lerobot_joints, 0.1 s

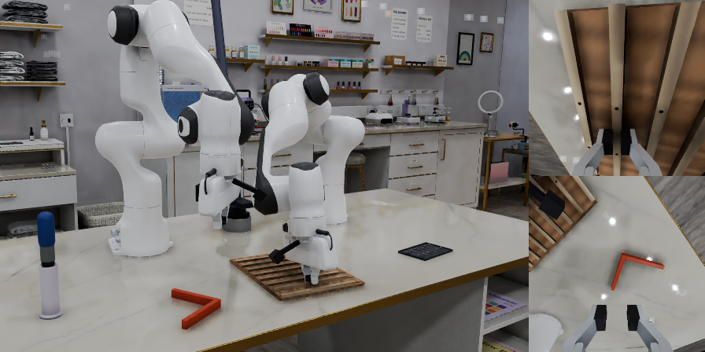R joints -13 0 13 140 0 40 -45, 540 -359 199, -1 1 -100, 70 -71 -1, 22. L joints 70 54 -29 93 32 33 111, 570 -120 27, 16 -2 -99, -98 12 -16, 8. Camera 1574 -923 509, -82 54 -17, 55 84 1
{"right_j1.pos": -12.7, "right_j2.pos": 0.4, "right_j3.pos": 12.7, "right_j4.pos": 140.0, "right_j5.pos": 0.1, "right_j6.pos": 39.7, "right_j7.pos": -44.9, "right_grip.pos": 27, "left_j1.pos": 70.3, "left_j2.pos": 54.5, "left_j3.pos": -29.2, "left_j4.pos": 93.3, "left_j5.pos": 31.5, "left_j6.pos": 33.4, "left_j7.pos": 110.6, "left_grip.pos": 10}

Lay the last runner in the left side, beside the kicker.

{"right_j1.pos": -12.7, "right_j2.pos": 0.4, "right_j3.pos": 12.7, "right_j4.pos": 140.0, "right_j5.pos": 0.1, "right_j6.pos": 39.7, "right_j7.pos": -44.9, "right_grip.pos": 28, "left_j1.pos": 70.3, "left_j2.pos": 54.7, "left_j3.pos": -29.2, "left_j4.pos": 93.3, "left_j5.pos": 31.5, "left_j6.pos": 33.3, "left_j7.pos": 110.6, "left_grip.pos": 0}
